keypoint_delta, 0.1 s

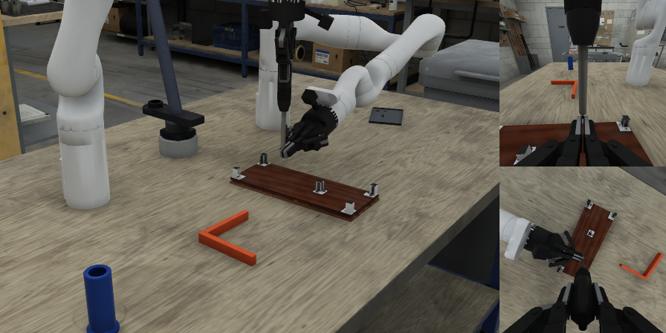R 77 296 1253, 1 100 0, -21 0 -98, 28. L 92 484 1272, -61 27 -75, -78 0 63, 2. Camera 571, 0 38 92, 100 -1 0

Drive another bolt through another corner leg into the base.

R502501499493500472505500527 L500500500504499497497499503
